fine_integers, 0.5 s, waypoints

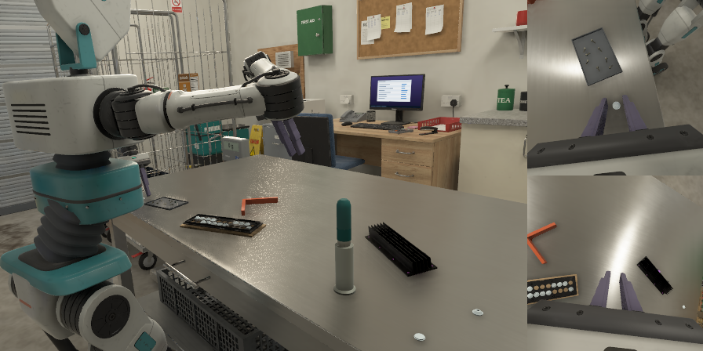R 472 -367 251, 31 -22 -92, -9 -97 20, 22. L 469 376 20, -11 -41 -91, -97 25 0, 36. Base. Camera -490 -983 472, 77 59 -25, 59 -80 -6
47225,-36742,25122,28839,-785,4741,2157,46928,37577,2011,16974,-21946,3716,3557,0,0,0

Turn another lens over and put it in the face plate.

47221,-36744,25122,28840,-785,4742,2157,46924,37572,1194,16988,-21944,3716,3557,1,-1,2
